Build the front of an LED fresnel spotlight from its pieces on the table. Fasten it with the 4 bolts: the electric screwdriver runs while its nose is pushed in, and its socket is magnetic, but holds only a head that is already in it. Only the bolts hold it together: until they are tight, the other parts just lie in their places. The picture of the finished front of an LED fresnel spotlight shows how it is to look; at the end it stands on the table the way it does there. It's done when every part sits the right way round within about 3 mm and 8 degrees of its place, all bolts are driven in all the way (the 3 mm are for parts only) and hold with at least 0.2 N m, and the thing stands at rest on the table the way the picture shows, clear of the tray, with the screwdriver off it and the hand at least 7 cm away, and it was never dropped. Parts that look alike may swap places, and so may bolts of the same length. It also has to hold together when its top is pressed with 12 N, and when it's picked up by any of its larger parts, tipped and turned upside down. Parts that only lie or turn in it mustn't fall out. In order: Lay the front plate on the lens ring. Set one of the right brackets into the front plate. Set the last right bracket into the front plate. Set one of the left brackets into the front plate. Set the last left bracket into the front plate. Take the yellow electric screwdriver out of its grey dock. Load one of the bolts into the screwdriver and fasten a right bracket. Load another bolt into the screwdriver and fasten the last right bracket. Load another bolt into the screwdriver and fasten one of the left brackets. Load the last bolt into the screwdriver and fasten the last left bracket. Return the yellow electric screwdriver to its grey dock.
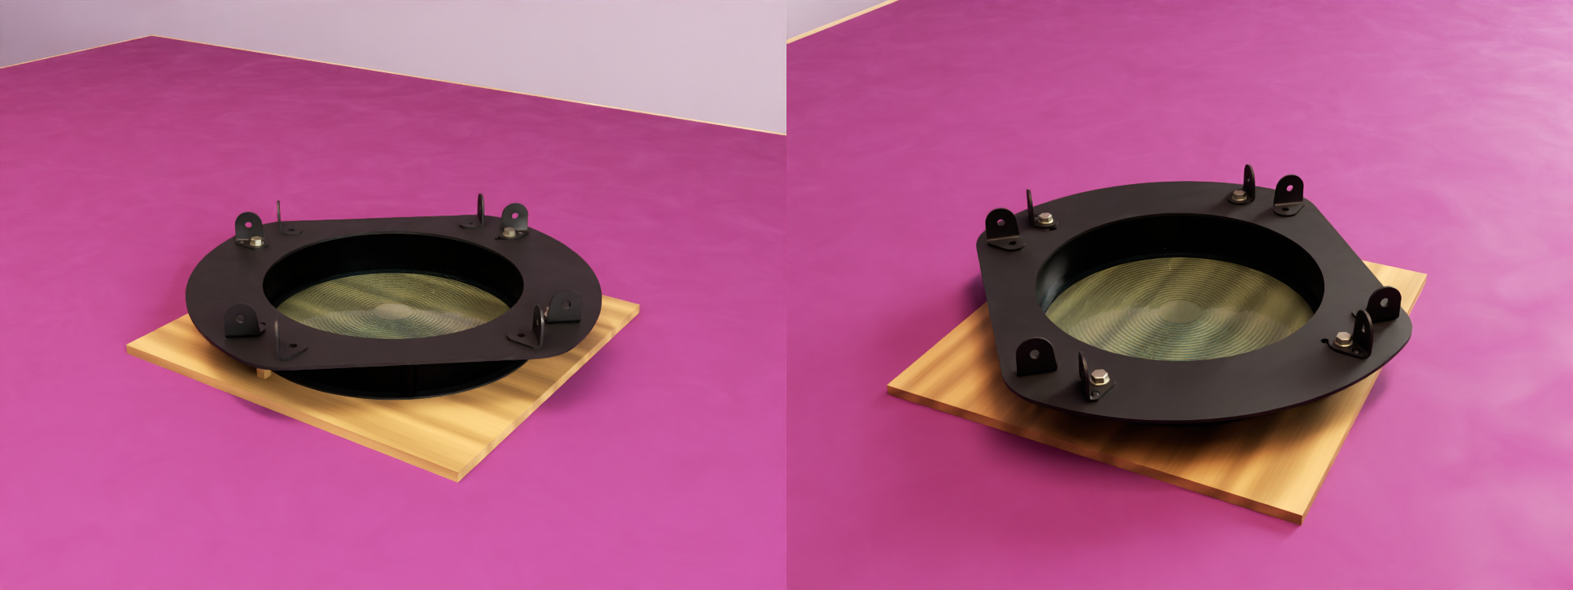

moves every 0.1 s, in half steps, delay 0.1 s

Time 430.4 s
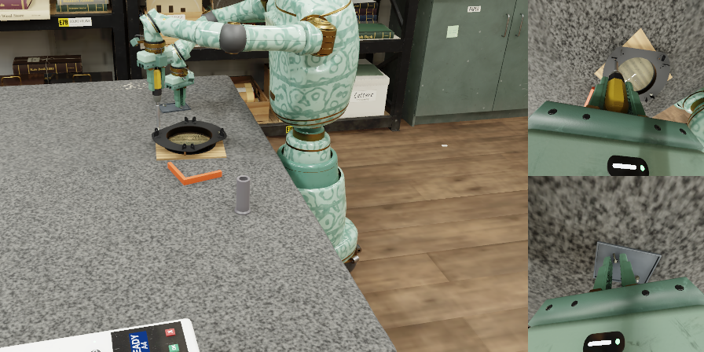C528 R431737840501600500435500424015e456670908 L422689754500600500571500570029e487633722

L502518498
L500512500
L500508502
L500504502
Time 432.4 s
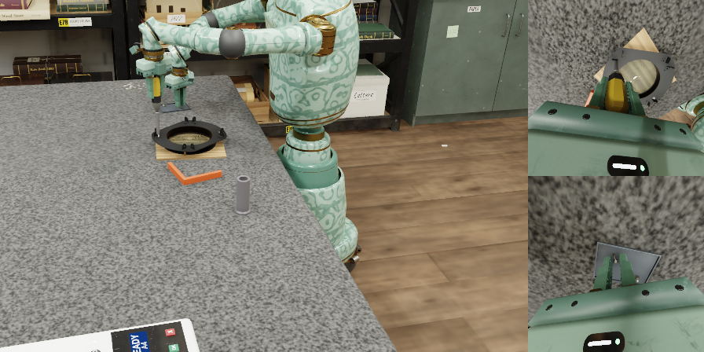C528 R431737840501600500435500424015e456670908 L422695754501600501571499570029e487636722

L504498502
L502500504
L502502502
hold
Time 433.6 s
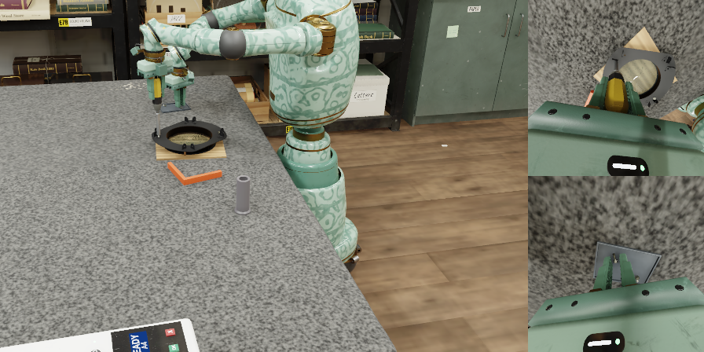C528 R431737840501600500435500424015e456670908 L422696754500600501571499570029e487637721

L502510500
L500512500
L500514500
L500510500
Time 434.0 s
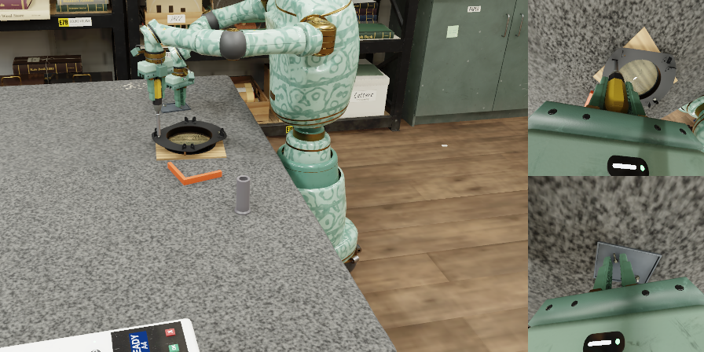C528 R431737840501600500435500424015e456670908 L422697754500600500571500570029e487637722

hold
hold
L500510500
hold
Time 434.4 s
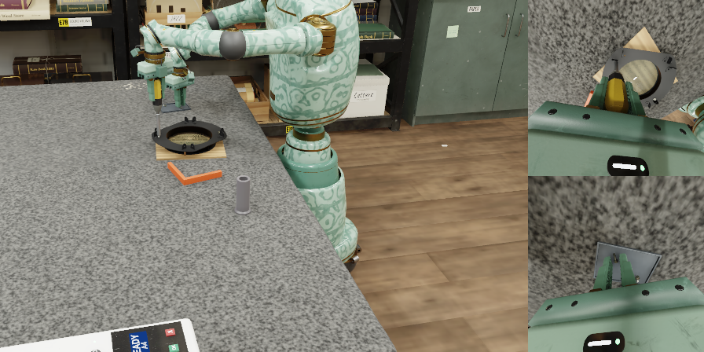C528 R431737840501600500435500424015e456670908 L422697754501600500571499570029e487637722

L500510500
hold
L502510498
hold
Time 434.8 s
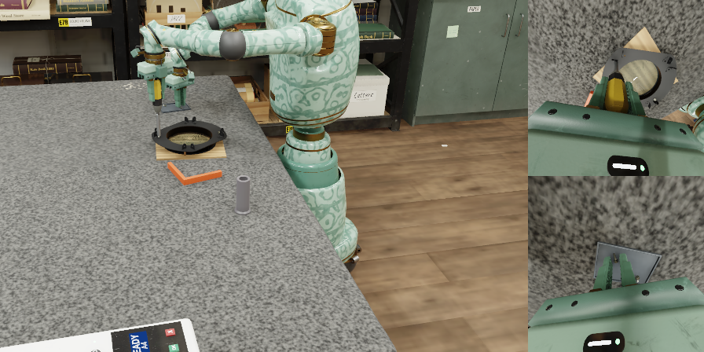C528 R431737840501600500435500424015e456670908 L422698754501600500571500570029e487638722

hold
L500510500
hold
L500510500
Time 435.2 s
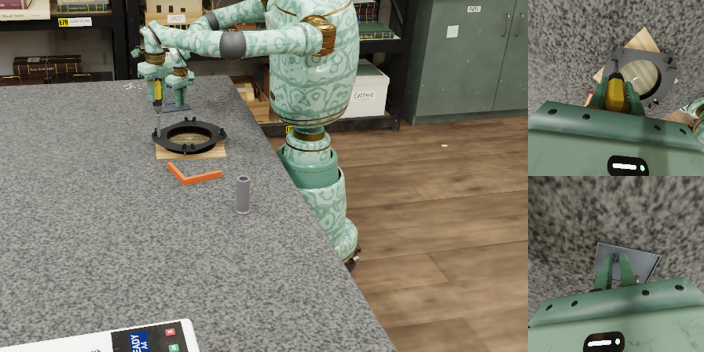C528 R431737840501600500435500424015e456670908 L422698754500600500571499570029e487638722

hold
hold
L500510500
hold
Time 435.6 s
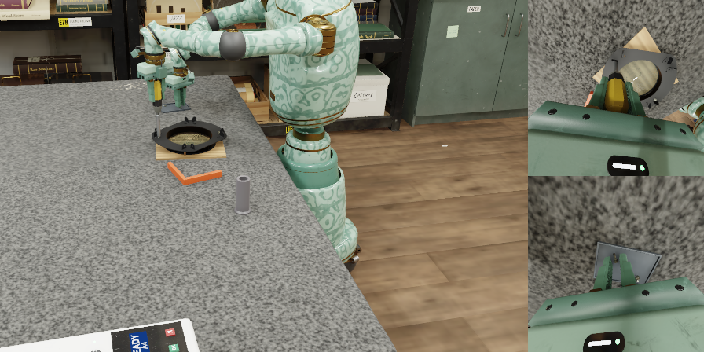C528 R431737840501600500435500424015e456670908 L422698754500600500571500570029e487638722

L500510500
hold
L500510498
hold
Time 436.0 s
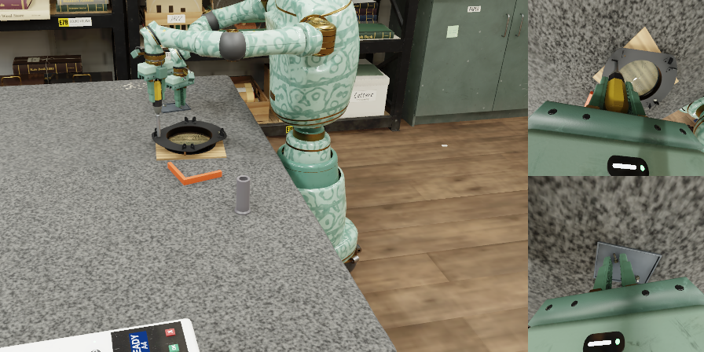C528 R431737840501600500435500424015e456670908 L422699754501600500571500570029e487638722

hold
L500510500
hold
L500510500
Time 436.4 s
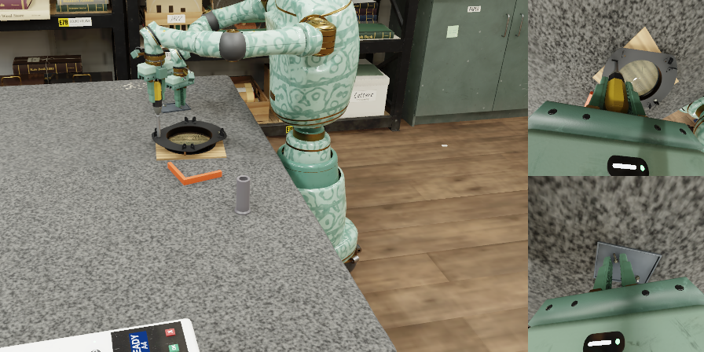C528 R431737840501600500435500424015e456670908 L422699754501600500571499570029e487638722

hold
L500510498
hold
hold
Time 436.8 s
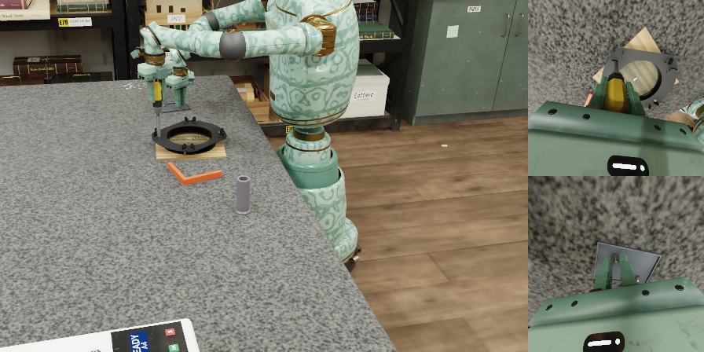C528 R431737840501600500435500424015e456670908 L422699754500600500571500570029e487638722

hold
hold
hold
hold
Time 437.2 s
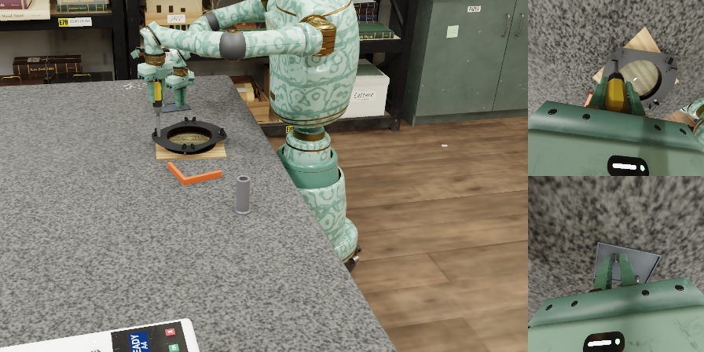C528 R431737840501600500435500424015e456670908 L422699754500600500571500570029e487638722

hold
Le502554498
hold
hold
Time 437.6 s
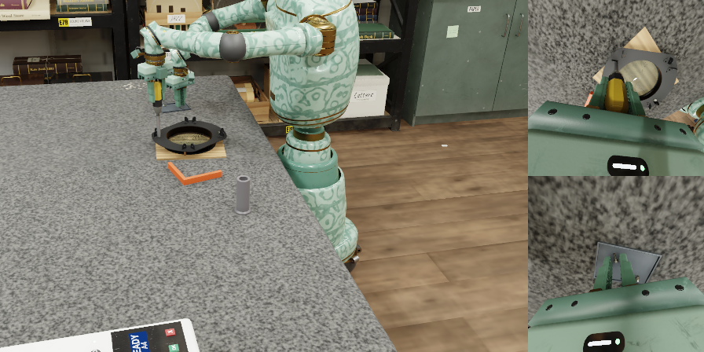C528 R431737840501600500435500424015e456670908 L422699754500600500572500570029e487642722

hold
hold
hold
hold
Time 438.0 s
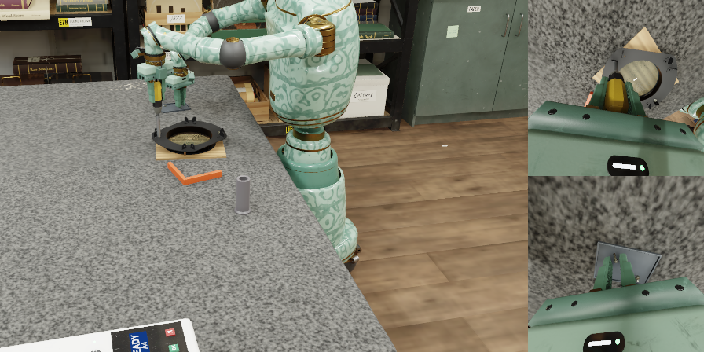C528 R431737840501600500435500424015e456670908 L422699754500600500571500570029e487644722

hold
hold
hold
hold
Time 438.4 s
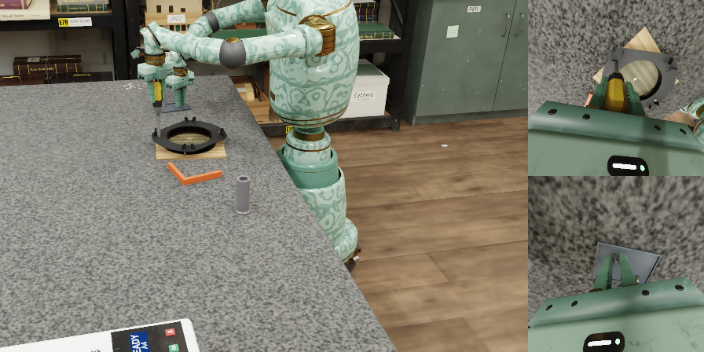C528 R431737840501600500435500424015e456670908 L422699754500600500571499570029e487644722

hold
hold
hold
hold
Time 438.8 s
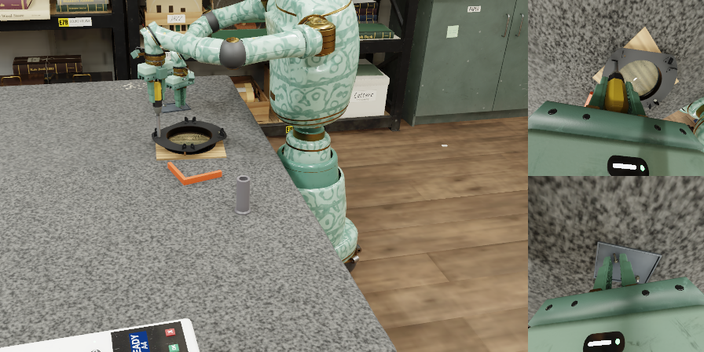C528 R431737840501600500435500424015e456670908 L422699754500600500571499570029e487644722

hold
hold
hold
hold
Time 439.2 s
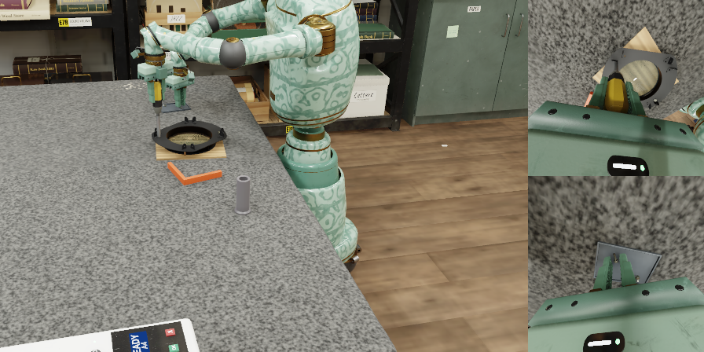C528 R431737840501600500435500424015e456670908 L422699754500600500571499570029e487644722

hold
hold
hold
hold
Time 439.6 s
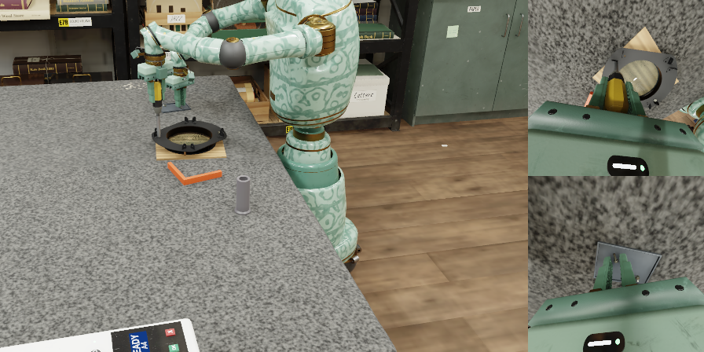C528 R431737840501600500435500424015e456670908 L422699754500600500571499570029e487644722

hold
hold
hold
hold
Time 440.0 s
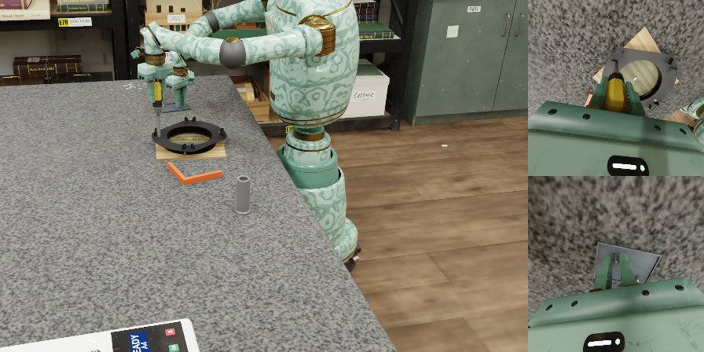C528 R431737840501600500435500424015e456670908 L422699754500600500571499570029e487644722

hold
hold
hold
hold
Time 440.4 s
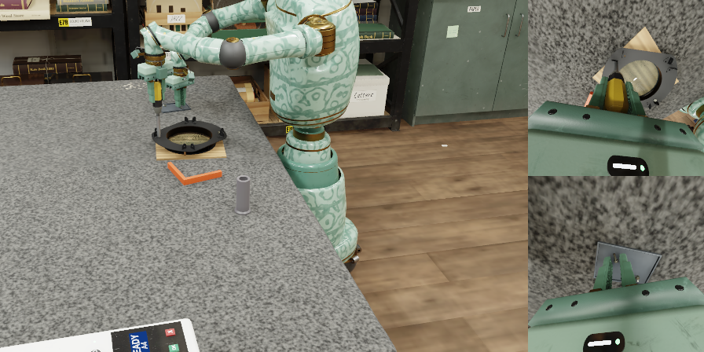C528 R431737840501600500435500424015e456670908 L422699754500600500571499570029e487644722

hold
hold
hold
hold
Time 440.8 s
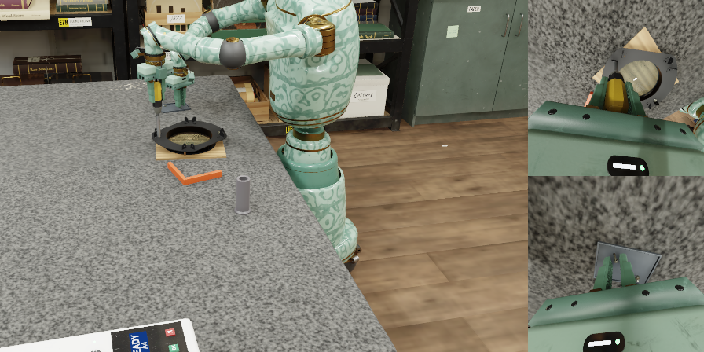C528 R431737840501600500435500424015e456670908 L422699754500600500571499570029e487644722

hold
hold
hold
hold
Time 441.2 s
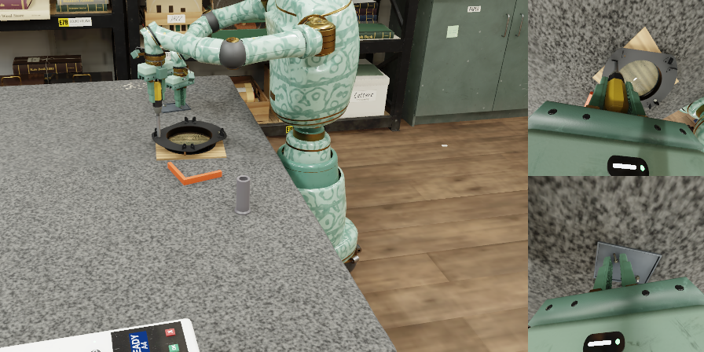C528 R431737840501600500435500424015e456670908 L422699754500600500571499570029e487644722

hold
hold
hold
hold
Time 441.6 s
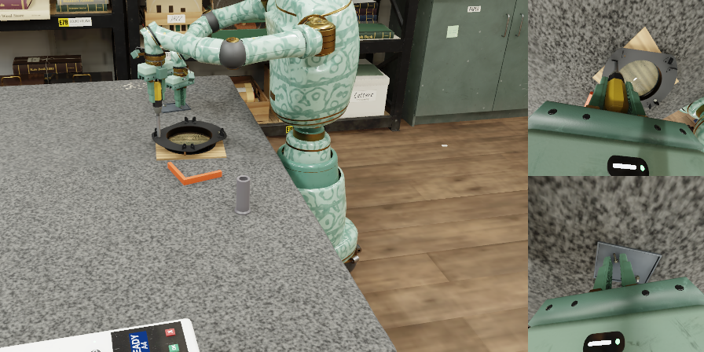C528 R431737840501600500435500424015e456670908 L422699754500600500571499570029e487644722

hold
hold
hold
hold
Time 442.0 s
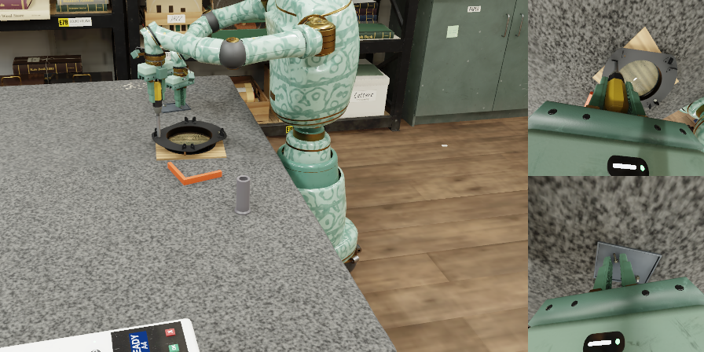C528 R431737840501600500435500424015e456670908 L422699754500600500571499570029e487644722

hold
hold
hold
hold
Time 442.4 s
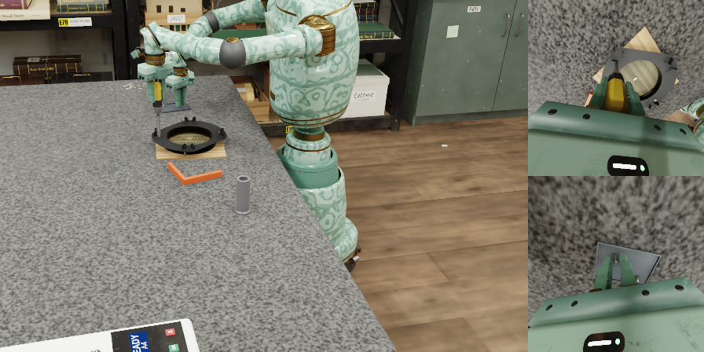C528 R431737840501600500435500424015e456670908 L422699754500600500571499570029e487644722

hold
hold
hold
hold
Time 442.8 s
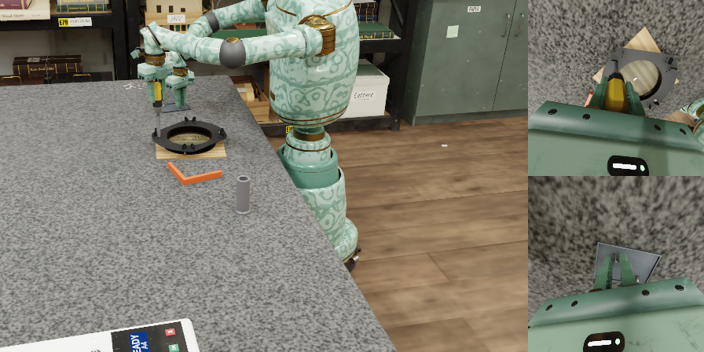C528 R431737840501600500435500424015e456670908 L422699754500600500571499570029e487644722

hold
hold
hold
hold
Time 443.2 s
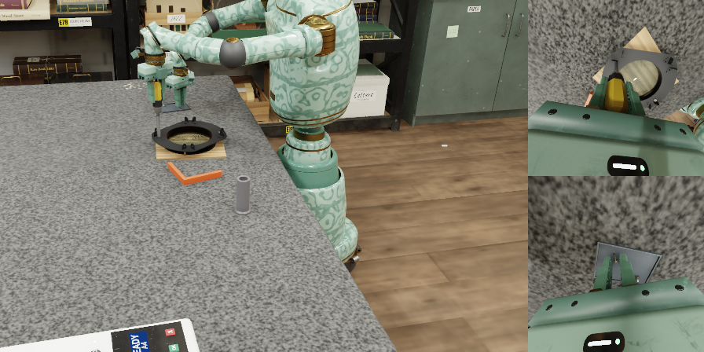C528 R431737840501600500435500424015e456670908 L422699754500600500571500570029e487644722

hold
hold
hold
hold
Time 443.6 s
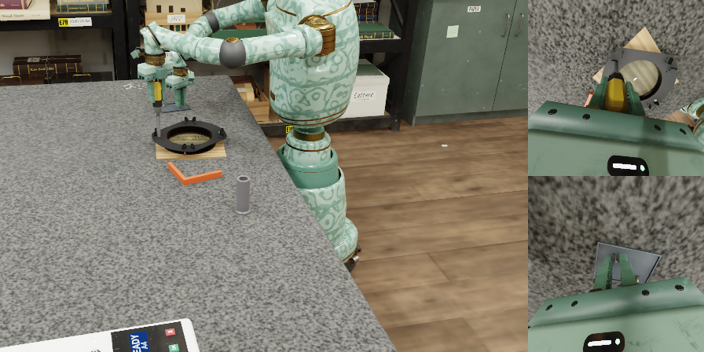C528 R431737840501600500435500424015e456670908 L422699754500600500571500570029e487644722

hold
hold
hold
hold
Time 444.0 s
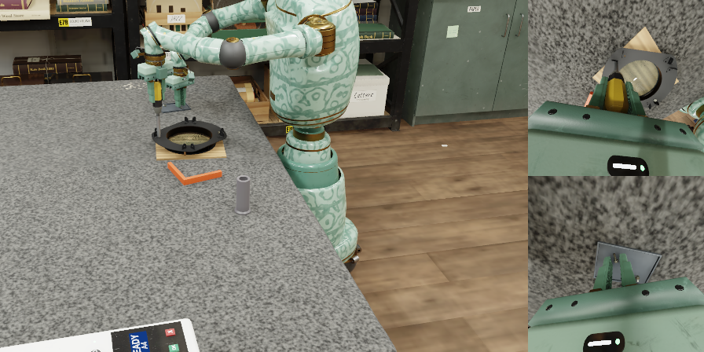C528 R431737840501600500435500424015e456670908 L422699754500600500571500570029e487644722

hold
hold
hold
hold
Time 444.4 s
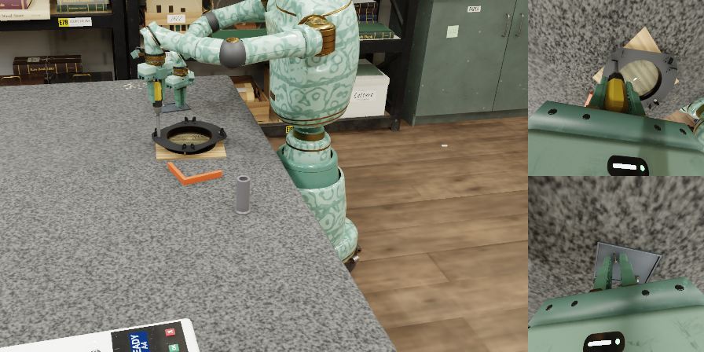C528 R431737840501600500435500424015e456670908 L422699754500600500571500570029e487644722

hold
hold
hold
hold
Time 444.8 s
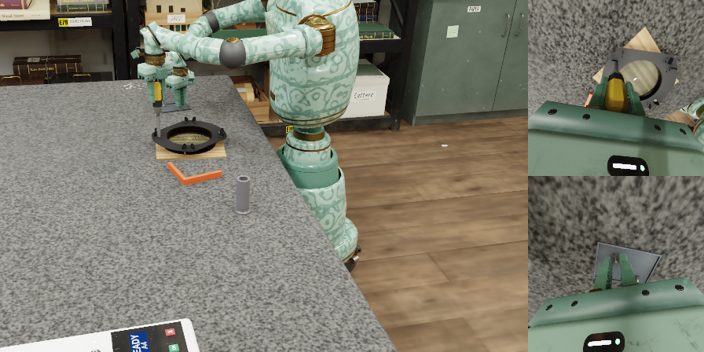C528 R431737840501600500435500424015e456670908 L422699754500600500571500570029e487644722

hold
hold
hold
hold
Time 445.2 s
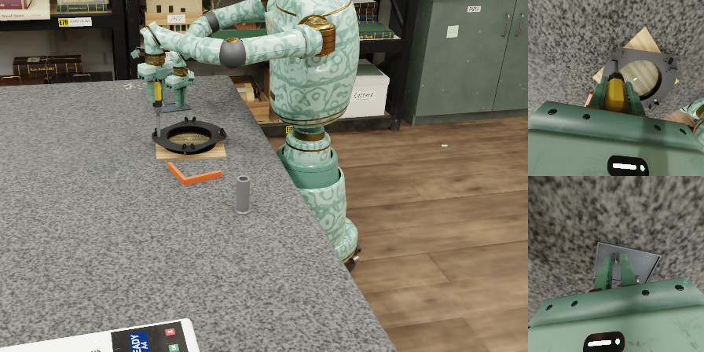C528 R431737840501600500435500424015e456670908 L422699754500600500571500570029e487644722

hold
hold
hold
hold
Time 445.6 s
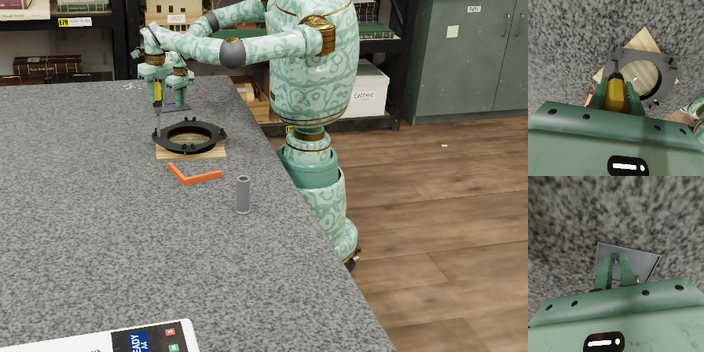C528 R431737840501600500435500424015e456670908 L422699754500600500571500570029e487644722

hold
hold
hold
hold
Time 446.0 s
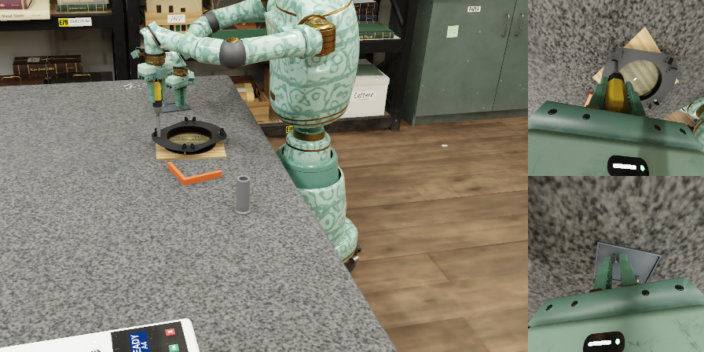C528 R431737840501600500435500424015e456670908 L422699754500600500571500570029e487644722

hold
hold
hold
hold
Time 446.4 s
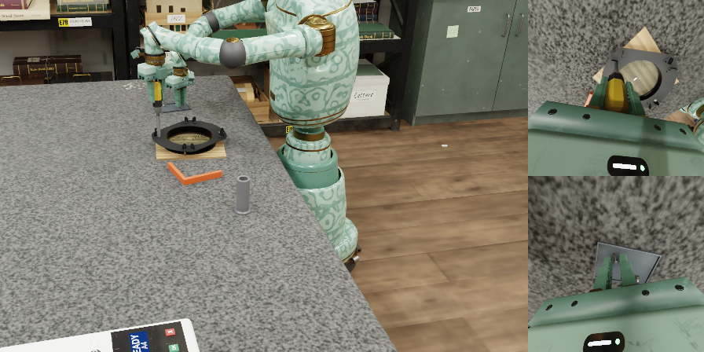C528 R431737840501600500435500424015e456670908 L422699754500600500571500570029e487644722

hold
hold
hold
hold
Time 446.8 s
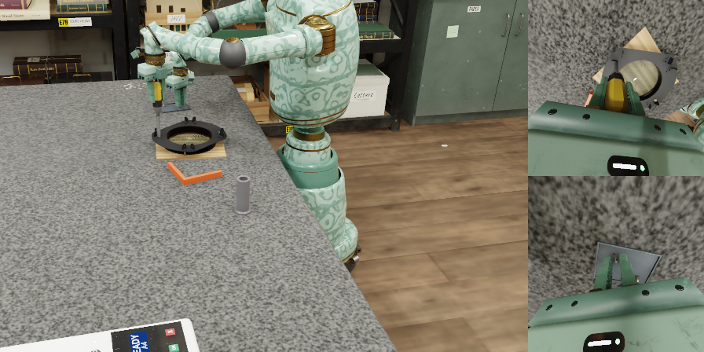C528 R431737840501600500435500424015e456670908 L422699754500600500571500570029e487644722

hold
hold
hold
L500508500
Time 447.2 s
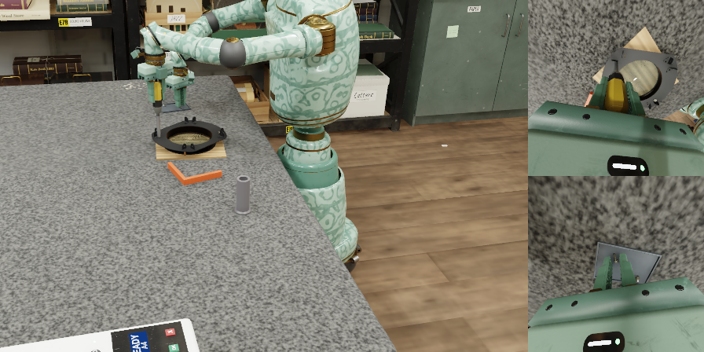C528 R431737840501600500435500424015e456670908 L422699754500600500571500570029e487644722

R502504500 L500500498
R502508502 L500494498
R502510502500498500500 L500488500
R502506500 L502478500
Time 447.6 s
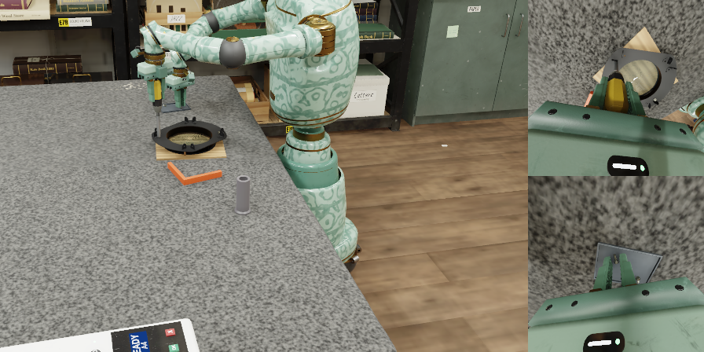C528 R431738841501600500435500424015e456670908 L422698754501600500571499570029e487644722

L502458500
R502500500500500500485 L502450500
R502500500 L502456502
L500472502
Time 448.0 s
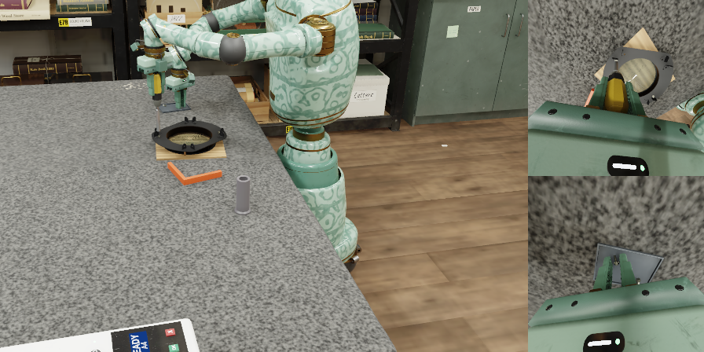C528 R431739840501600500435500424011e456670908 L422691754500600500571500570029e487640721

hold
L502496500
hold
hold
hold
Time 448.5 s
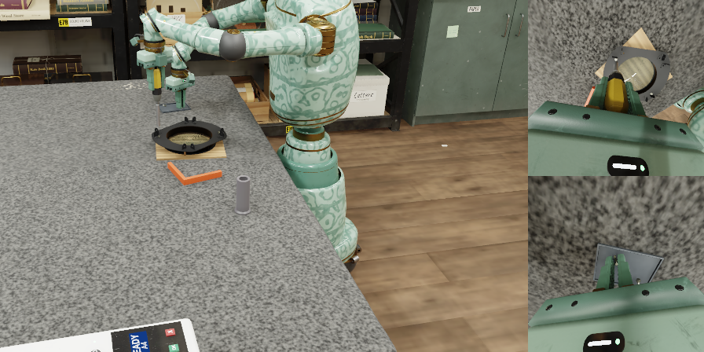C528 R431739840501600500435500424009e456670908 L422688754500600500571500570029e487638722

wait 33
R500498504
R498498508
R498498508
R498500506500500500515
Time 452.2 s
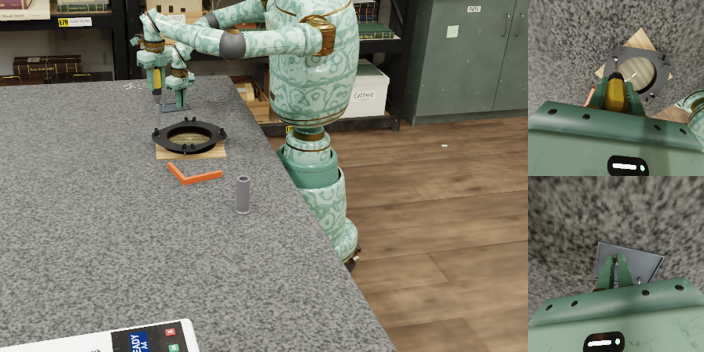C528 R431739842501600500435501424009e456670909 L422688754500600500571500570029e487638722

R500500504500500500507
R500498502500500500489
R502488500
R504482498
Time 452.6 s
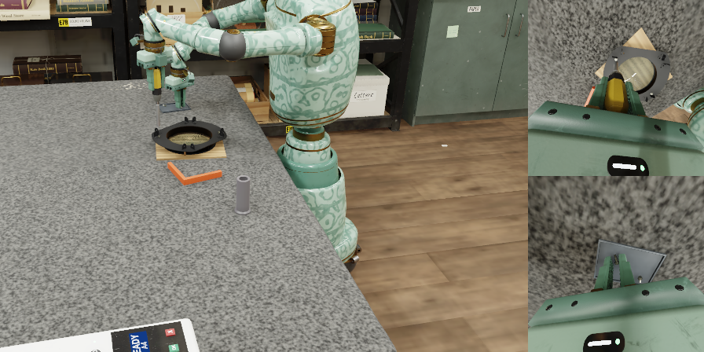C528 R431739842501600500435501424013e457670909 L422688754500600500571500570029e487638722

R508486494
R510496492
R508500494
hold
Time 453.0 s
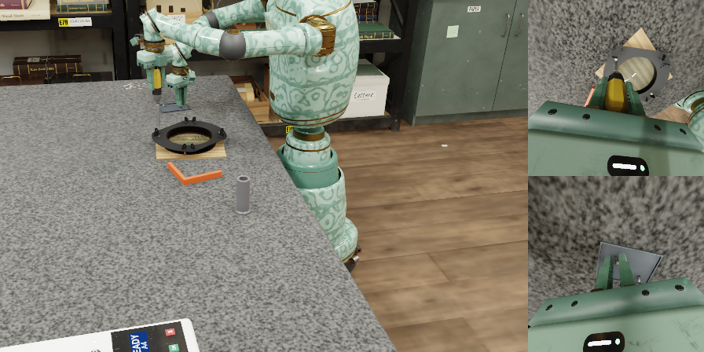C528 R432737841501600500435501424013e456669909 L422688754500600500571500570029e487638722

hold
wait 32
R502498500500502500500
R502498498500514500500
R504500496500526500500
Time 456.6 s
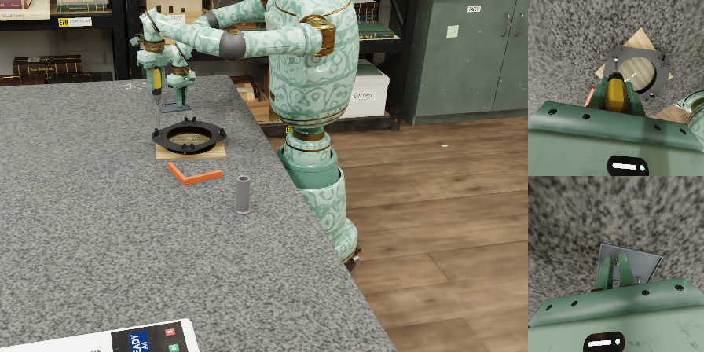C528 R432737840501600500432501426013e456669909 L422688754500600500571500570029e487638722

R504502496500526500500
R502504498500518500500
R500504500500510500500
R500506500
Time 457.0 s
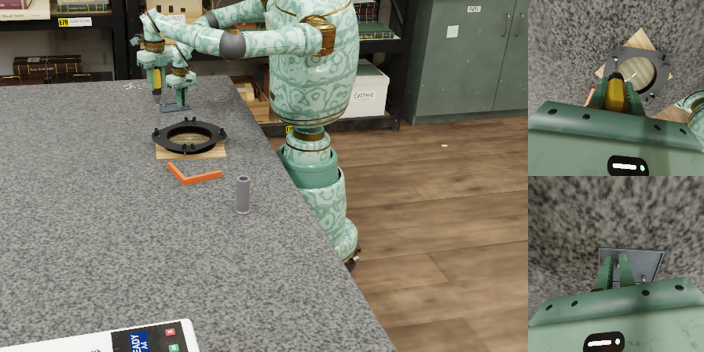C528 R432737840501600499423501437013e456670908 L422688754500600500571500570029e487638722

R502506500
R502506500
R502506502
R502506502
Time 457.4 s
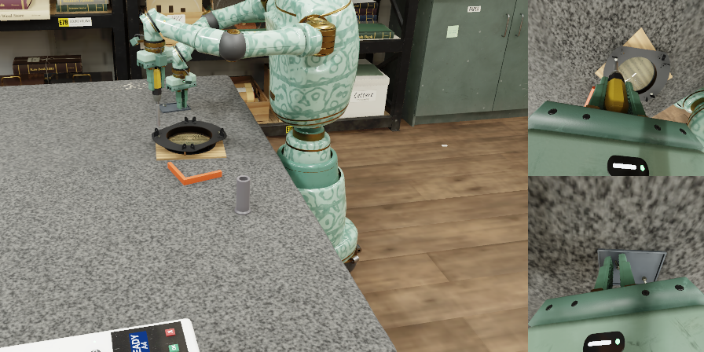C528 R432739840502600499422501437013e456670908 L422688754500600500571500570029e487638722

R502504502
R502504500
R500498500
hold
hold
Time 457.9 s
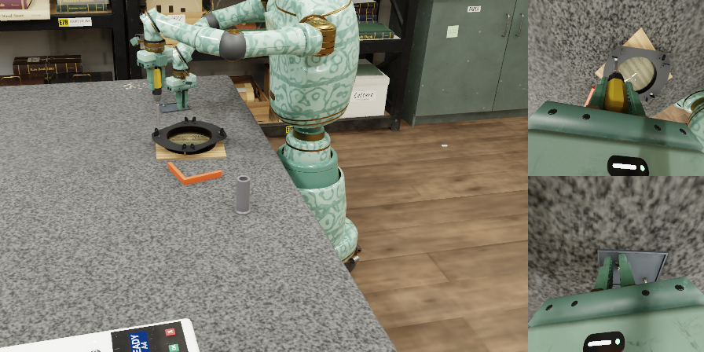C528 R432739840501600499422501437013e456671908 L422688754500600500571500570029e487638722

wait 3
R502500500
R502500500500500500488
hold
hold
